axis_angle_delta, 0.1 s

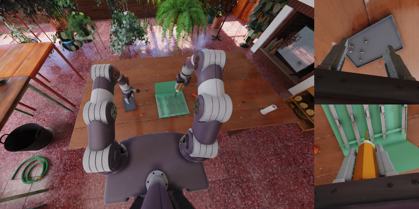R 513 -241 946, 0 14 -99, 0 99 14, 35. L 526 161 829, -1 -1 -100, -89 45 0, 70. Base. Camera 11 -9 1594, 49 -6 -87, -12 -99 0

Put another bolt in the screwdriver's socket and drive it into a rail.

right position: 2.9 -4.0 -0.3; rotation: -1.00 -0.05 0.00 5.6; gripper: 2.5
left position: 0.0 0.0 0.0; rotation: 0.65 -0.55 -0.53 0.8
base: 0.0 0.0 0.0
